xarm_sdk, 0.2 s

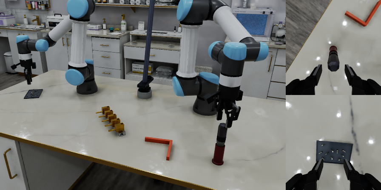R 264 -735 106, 1 0 -100, -80 -60 -1, 53. L 543 539 208, -1 0 -100, -80 -60 1, 58. Camera 1453 545 674, -86 -33 -39, -36 93 1
right.set_servo_cartesian([263.8, -735.4, 105.8, -179.5, -0.6, -53.3])
right.set_gripper_position(523)
left.set_servo_cartesian([543.1, 539.1, 208.1, 179.7, 0.1, -52.8])
left.set_gripper_position(581)

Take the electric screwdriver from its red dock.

right.set_servo_cartesian([265.2, -735.1, 106.9, -179.1, -1.8, -46.2])
right.set_gripper_position(475)
left.set_servo_cartesian([541.8, 538.1, 184.4, 179.8, 0.1, -52.9])
left.set_gripper_position(535)
